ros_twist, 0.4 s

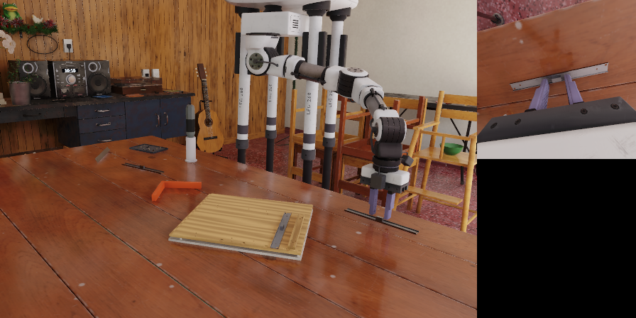R 562 544 27, 0 0 -100, 25 97 0, 31. Base. Camera 1597 730 439, -82 -50 -27, -53 85 2

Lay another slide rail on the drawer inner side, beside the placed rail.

twist: {linear: {x: -0.001, y: 0.002, z: -0.022}, angular: {x: 0.00, y: 0.00, z: 0.00}}
gripper: {position: 0.037}
cmd_vel: {linear: {x: 0.000, y: 0.000}, angular: {z: 0.000}}
